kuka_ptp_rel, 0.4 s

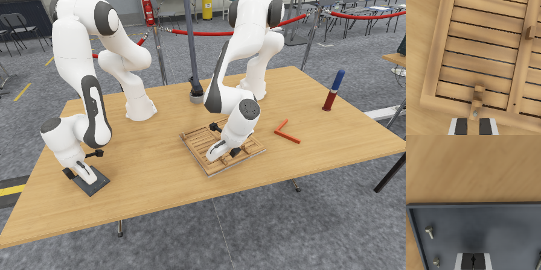R joints -9 29 -16 135 25 18 5, 499 -597 783, 1 -1 -100, 78 62 0, 2. L joints 36 40 -5 96 26 58 41, 581 -9 848, -32 -17 -93, -45 90 -1, 12. Camera 1155 -205 1467, -74 14 -65, 23 97 -5

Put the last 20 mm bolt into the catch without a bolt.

R: PTP_REL {A1 1.36, A2 -7.98, A3 1.42, A4 4.72, A5 -1.89, A6 2.93, A7 -4.21}
R: GRIP(0.2)
L: PTP_REL {A1 -5.73, A2 -5.99, A3 5.76, A4 8.35, A5 19.63, A6 -2.22, A7 4.57}
